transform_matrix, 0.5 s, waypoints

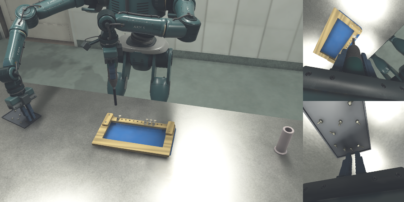R 562 -337 26, 9 26 -96, -94 34 1, 10. L 490 35 260, -1 0 -100, -92 -40 1, 36. Base. Camera 1361 393 832, -77 -18 -61, -23 97 0
right matrix: -0.332 -0.939 0.087 0.562 -0.904 0.343 0.257 -0.337 -0.271 0.006 -0.963 0.026; gripper: 0.010
left matrix: 0.402 -0.915 -0.008 0.490 -0.915 -0.402 0.004 0.035 -0.007 0.006 -1.000 0.260; gripper: 0.036
base: 0.000 0.000 0.000

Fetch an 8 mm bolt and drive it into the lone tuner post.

right matrix: -0.301 -0.943 0.140 0.561 -0.854 0.332 0.400 -0.339 -0.424 0.001 -0.906 0.021
left matrix: 0.402 -0.915 -0.008 0.489 -0.915 -0.402 0.005 0.035 -0.008 0.005 -1.000 0.261; gripper: 0.001
